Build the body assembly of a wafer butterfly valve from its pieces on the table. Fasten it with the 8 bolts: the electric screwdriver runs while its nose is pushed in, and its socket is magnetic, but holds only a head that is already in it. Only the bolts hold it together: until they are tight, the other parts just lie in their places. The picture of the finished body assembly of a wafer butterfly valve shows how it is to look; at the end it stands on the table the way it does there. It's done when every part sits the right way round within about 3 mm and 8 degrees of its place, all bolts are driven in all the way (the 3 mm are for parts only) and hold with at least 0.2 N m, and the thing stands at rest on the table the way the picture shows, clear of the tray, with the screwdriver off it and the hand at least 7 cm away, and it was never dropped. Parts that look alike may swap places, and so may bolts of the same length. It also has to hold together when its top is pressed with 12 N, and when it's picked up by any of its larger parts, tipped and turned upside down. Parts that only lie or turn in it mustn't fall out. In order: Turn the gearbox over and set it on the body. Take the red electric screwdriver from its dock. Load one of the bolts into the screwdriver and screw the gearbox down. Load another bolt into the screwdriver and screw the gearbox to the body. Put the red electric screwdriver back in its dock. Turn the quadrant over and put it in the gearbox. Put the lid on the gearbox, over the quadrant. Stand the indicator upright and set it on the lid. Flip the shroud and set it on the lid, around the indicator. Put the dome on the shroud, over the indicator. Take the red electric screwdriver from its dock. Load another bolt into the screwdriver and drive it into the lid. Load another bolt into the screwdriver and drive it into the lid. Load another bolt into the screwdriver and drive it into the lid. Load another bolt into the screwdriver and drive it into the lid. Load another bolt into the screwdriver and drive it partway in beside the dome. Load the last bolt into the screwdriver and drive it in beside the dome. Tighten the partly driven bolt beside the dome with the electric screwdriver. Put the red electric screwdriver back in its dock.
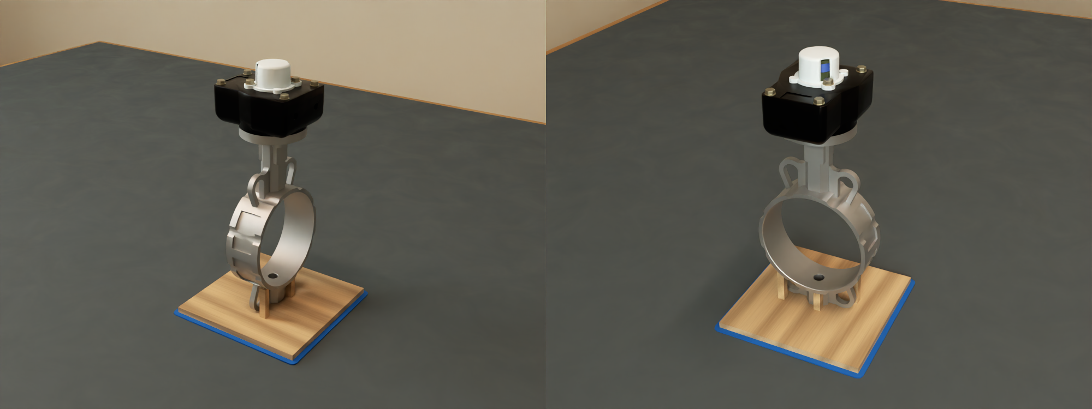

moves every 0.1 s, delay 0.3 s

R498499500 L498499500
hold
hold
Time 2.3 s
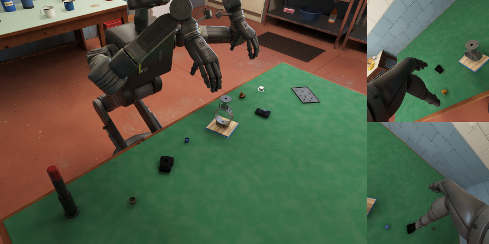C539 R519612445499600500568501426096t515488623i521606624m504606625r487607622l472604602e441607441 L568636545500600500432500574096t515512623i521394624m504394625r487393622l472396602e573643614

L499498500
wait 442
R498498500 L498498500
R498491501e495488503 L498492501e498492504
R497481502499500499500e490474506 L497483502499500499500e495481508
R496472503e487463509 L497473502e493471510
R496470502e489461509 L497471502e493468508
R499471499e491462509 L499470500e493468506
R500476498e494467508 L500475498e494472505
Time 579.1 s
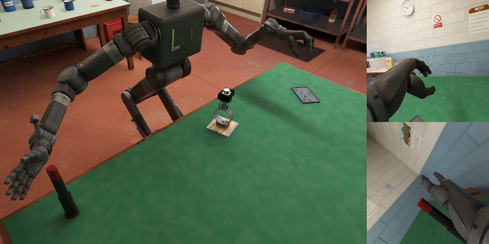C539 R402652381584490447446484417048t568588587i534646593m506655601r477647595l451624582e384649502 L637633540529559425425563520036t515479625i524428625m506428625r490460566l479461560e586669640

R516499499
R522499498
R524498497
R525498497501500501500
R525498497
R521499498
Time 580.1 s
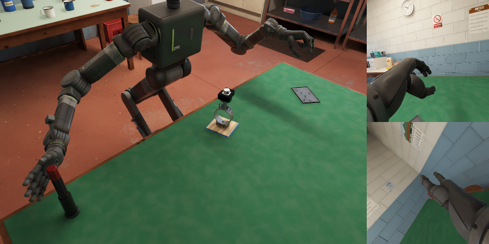C539 R416652380584491447446485417048t568588587i534646593m506655601r477647595l451624582e386653502 L638633540529560425425563520036t515479625i524428625m506428625r490460566l479461560e586669640

R501499500
hold
Ri500499501
Rt500501499i498490510m500499501r500500499
Rt499504497i493467520m500478515r502489510l502496505
Rt497506496i490446514m499450518r506464519l508480515
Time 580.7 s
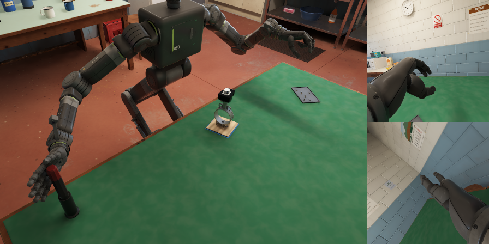C539 R419652379584491447446485417048t568588587i534646593m506655601r477647595l451624582e387654502 L638633540529559425425563520036t515479625i524428625m506428625r490460566l479461560e586669640

Rt495506496i492451501m499438507r509443512l513462514
Rt496504497i496469494m499456496r507448499l513459505
Rt498502498r504469492l509468496
Rt500501498i500494498m500493496r501488495
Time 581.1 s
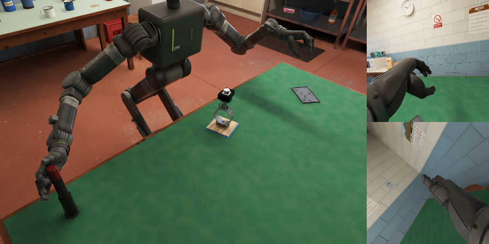C539 R419652379584491447446485417003t567592584i525602612m505618620r481622612l456611593e387654502 L638633540529560425425563520036t515479625i524428625m506428625r490460566l479461560e586669640

Rm500496497r500496498l502492498
Ri500497498m500496497r500497498l501494497
Ri499487493m500485492r501486492l502487492
Ri499487493
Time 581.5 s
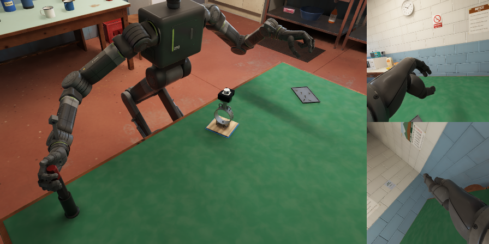C539 R419652379584491447446485417000t564595580i523581606m505586612r487580606l468572593e387654502 L638633540529560425425563520036t515479625i524428625m506428625r490460566l479461560e586669640

R501499499i499488492m500486492r501487492l500502501
R501499498i500490491m500489490r500489490
R501498498501500500500i500491490m500490490r500491490
R502497497501500499500i500492490m500491489r500492489
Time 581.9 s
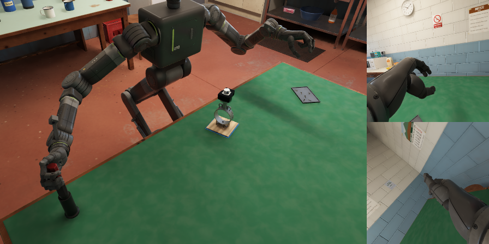C539 R419652379584491447446484417000t564596580i523568599m505571604r487566599l470561587e387654501 L638633540529560425425563520036t515479625i524428625m506428625r490460566l479461560e586669640

R502498497i500494490m500493489r500494489
R502499497501500500500i500500501m501494489r501494489
R502499497m500493488r500500501
R501499498501501500500i500503505m500493488
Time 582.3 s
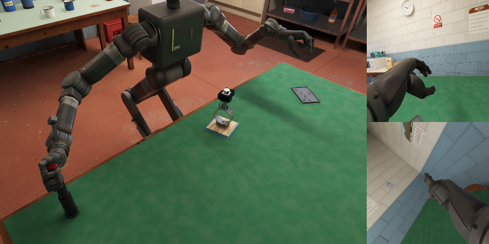C539 R419652378584491447446486417000t564596580i522558587m504559591r487555586l469568591e387653500 L637633540529559425425563520036t515479625i524428625m506428625r490460566l479461560e586669640

R500499498i500500499m500497495r500500499l500495496
R500499499i500499499m500500499r500500499
R500499499501500500500i500499498m500500499
Ri500498498r500499498l501497498
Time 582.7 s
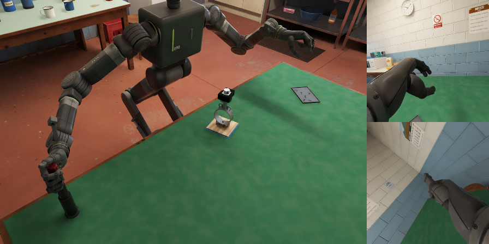C539 R420652377584491447446487417000t564596580i522559589m505551579r488553585l469568591e388653499 L638633540529560425425563520036t515479625i524428625m506428625r490460566l479461560e586669640

R502499499i500498497r500499498l501497498
R502499499i500498497r500499498l500497498
Ri500498497r500499498l500497498
R501498499m500499497
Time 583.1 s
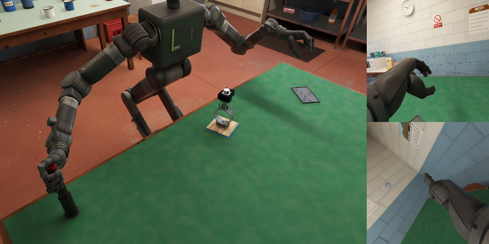C539 R419652376584491447446487417000t564595580i522557587m505551579r488553582l469563587e388652498 L638633540529559425425563520036t515479625i524428625m506428625r490460566l479461560e586669640

Ri500499498r500499498 L501500500
Ri500499498r500499498l500499499
Ri500499498
R501498500i500499498m500499497r500499498l500499499
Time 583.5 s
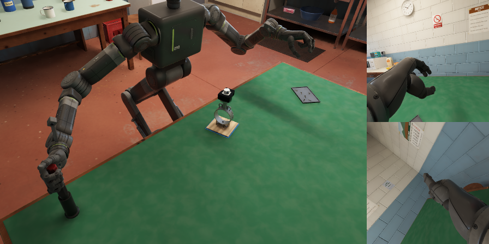C539 R419651376584491447446488417000t564595580i522555583m505551579r488551579l470559584e388652498 L638633540529560425425563520036t515479625i524428625m506428625r490460566l479461560e586669640

R501496500i500499498
R501491500i500499498r500499498l500499499
R501483501i500499498
R501475501i500499498m500499497r500499498l500499499
